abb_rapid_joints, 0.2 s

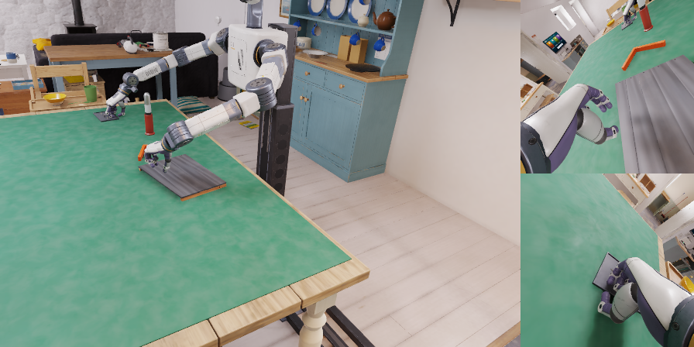R joints 44 60 -61 66 77 -34 -4, 609 -487 0, 0 -1 -100, 100 10 -1, 7, tips 18 32 106, 18 63 108, 7 44 74, -10 40 66, -22 39 59. L joints 72 51 -93 56 140 -56 -81, 628 330 81, 3 -17 -98, -44 88 -17, 36, tips 15 -21 125, 23 -72 125, 6 -73 126, -10 -40 66, -21 -39 60. Torso joints 694. Base. Camera 994 1580 733, -49 -74 -46, -85 52 6
T_ROB_R: MoveAbsJ [44.0,59.6,-60.7,66.2,76.8,-34.0,-3.7], vmax, fine, tool0;
T_ROB_R: g_MoveTo 6.7;
T_ROB_R: Set_thumb [18.0,31.6,106.4];
T_ROB_R: Set_index [17.7,63.1,108.0];
T_ROB_R: Set_middle [6.5,43.6,74.1];
T_ROB_R: Set_ring [-10.1,40.3,65.8];
T_ROB_R: Set_little [-21.8,39.5,59.2];
T_ROB_L: MoveAbsJ [72.5,50.6,-93.0,56.2,140.4,-55.7,-81.5], vmax, fine, tool0;
T_ROB_L: g_MoveTo 36.4;
T_ROB_L: Set_thumb [15.2,-21.0,124.6];
T_ROB_L: Set_index [23.1,-72.0,124.9];
T_ROB_L: Set_middle [6.2,-72.7,125.6];
T_ROB_L: Set_ring [-9.9,-40.0,66.3];
T_ROB_L: Set_little [-20.9,-38.8,59.8];
Set_torso [694.2];
Set_base [0.0,0.0,0.0];

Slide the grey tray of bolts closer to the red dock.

T_ROB_R: MoveAbsJ [43.9,59.5,-60.7,65.9,76.8,-33.9,-3.8], vmax, fine, tool0;
T_ROB_R: Set_thumb [18.0,31.5,106.4];
T_ROB_R: Set_index [17.3,63.7,108.0];
T_ROB_R: Set_middle [6.5,43.6,74.2];
T_ROB_R: Set_little [-21.6,39.5,59.3];
T_ROB_L: g_MoveTo 35.8;
T_ROB_L: Set_thumb [15.4,-21.1,124.6];
T_ROB_L: Set_middle [6.2,-72.8,125.7];
T_ROB_L: Set_ring [-10.0,-40.0,66.4];
T_ROB_L: Set_little [-20.8,-38.7,59.7];
Set_base [0.0,0.2,0.0];
